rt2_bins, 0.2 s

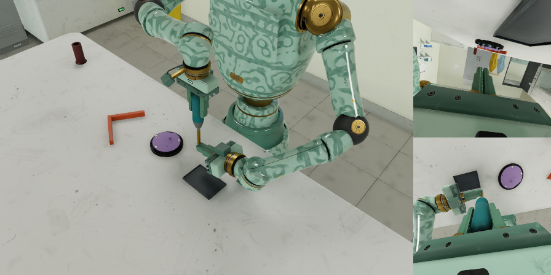R 462 113 989, 0 1 -100, 0 -100 -1, 33. L 461 124 842, 0 -97 -23, 100 0 0, 2. Camera 989 649 1630, -51 -49 -71, -69 72 0

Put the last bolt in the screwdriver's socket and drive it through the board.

0 128 128 125 128 128 128 202 128 128 128 125 129 128 248
